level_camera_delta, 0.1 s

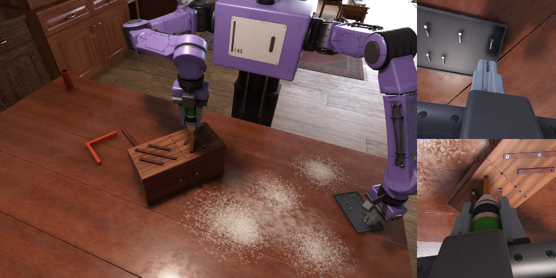R -37 498 604, 0 100 0, -99 0 12, 37. L 535 738 423, 3 100 0, 21 0 -98, 2. Base. Camera 785, 2 69 73, 100 -3 0

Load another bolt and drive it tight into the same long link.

R500503500500500500490 L500499500500500500498 B500500500
